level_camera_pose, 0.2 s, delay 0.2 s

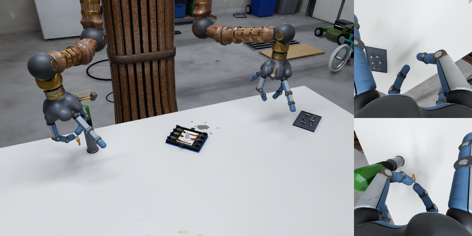R -359 618 801, 14 99 8, -52 14 -84, 7, tips 0 -13 163, 140 0 163, 0 13 162, -142 0 160. L 425 616 1102, 0 100 0, -93 0 -36, 34, tips 0 27 179, 146 0 157, 0 -26 179, -145 0 158. Base. Camera 745, 0 56 83, 100 -1 0
R410655450514599508448514416007t500500500i500500500m500500500r500500500 L606654526500600500407500464034t500500500i500500500m500500500r500500500 B500500500

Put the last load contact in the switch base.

R403656455514599507442514420003t500502499i498500501m500498499r509500506 Lt500499500
